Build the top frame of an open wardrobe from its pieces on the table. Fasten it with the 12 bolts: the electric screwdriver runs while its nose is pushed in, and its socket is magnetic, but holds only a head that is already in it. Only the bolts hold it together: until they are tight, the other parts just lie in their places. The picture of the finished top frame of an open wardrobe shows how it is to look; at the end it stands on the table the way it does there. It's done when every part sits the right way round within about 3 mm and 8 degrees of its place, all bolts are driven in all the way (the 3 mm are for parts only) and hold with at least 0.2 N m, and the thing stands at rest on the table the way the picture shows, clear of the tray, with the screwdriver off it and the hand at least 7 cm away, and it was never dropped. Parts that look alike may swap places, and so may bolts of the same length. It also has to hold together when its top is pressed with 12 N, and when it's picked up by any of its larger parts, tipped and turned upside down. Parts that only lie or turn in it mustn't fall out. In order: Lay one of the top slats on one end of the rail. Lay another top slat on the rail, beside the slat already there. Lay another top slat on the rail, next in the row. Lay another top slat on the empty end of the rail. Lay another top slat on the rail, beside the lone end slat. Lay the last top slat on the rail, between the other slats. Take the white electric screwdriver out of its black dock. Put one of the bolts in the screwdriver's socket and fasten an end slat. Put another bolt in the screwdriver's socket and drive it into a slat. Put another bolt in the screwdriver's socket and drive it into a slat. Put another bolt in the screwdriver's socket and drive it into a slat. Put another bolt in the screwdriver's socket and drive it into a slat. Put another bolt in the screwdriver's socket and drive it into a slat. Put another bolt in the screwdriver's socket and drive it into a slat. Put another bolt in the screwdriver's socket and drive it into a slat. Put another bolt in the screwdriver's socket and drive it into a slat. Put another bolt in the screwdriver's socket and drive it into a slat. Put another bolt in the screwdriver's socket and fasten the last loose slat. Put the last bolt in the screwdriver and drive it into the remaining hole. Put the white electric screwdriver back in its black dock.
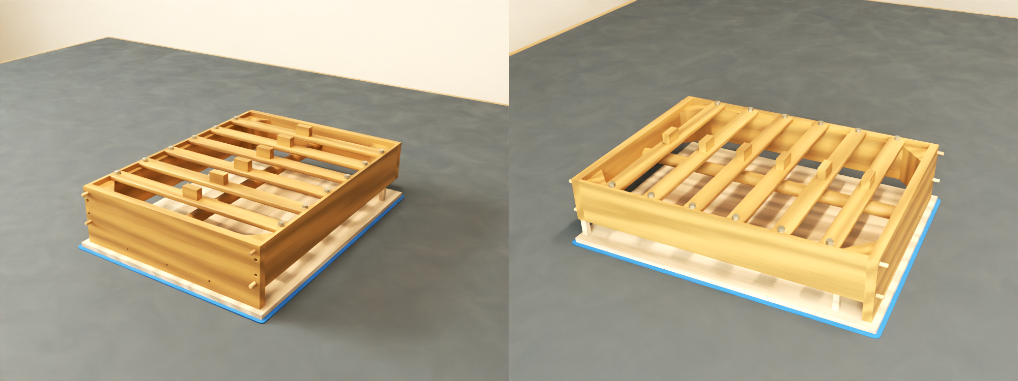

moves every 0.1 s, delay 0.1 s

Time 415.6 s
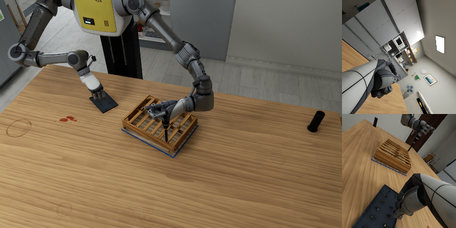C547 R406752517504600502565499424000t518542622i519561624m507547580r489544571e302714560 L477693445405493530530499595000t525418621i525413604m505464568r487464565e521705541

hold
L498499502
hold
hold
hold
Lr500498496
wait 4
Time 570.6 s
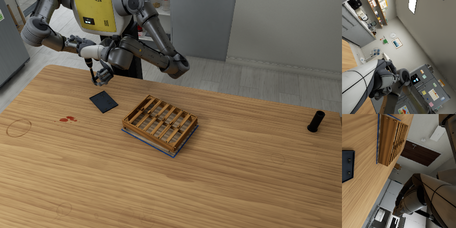C547 R407720508440526424578495437000t519545622i520556623m507548568r489547560e347665535 L398664522447485583584504554000t525418621i526414603m505465564r488467559e507719539

R500497501
R499497501
R499497501
hold
hold
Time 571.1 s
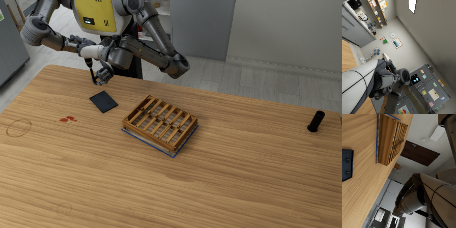C547 R408720507440526424578495437000t519544622i520556623m507548568r489547560e347664534 L398664522447486583584505554000t525418621i526414603m505465564r488467559e507719539

R499500502
R499502502
R499503502
R499504502
R500504502
R500506502
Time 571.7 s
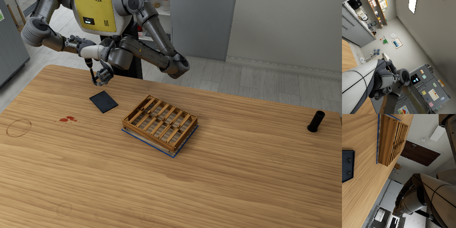C547 R407721508440526424578495437000t519545622i520556623m507548568r489547560e347665535 L398664522447485583584504554000t525418621i526414603m505465564r488467559e507719539

R500508501t500504499m500500501
R499508501t500505498i500496498
R499504502t500505498m500501500
Rt500505498i501495498
Rt500505498
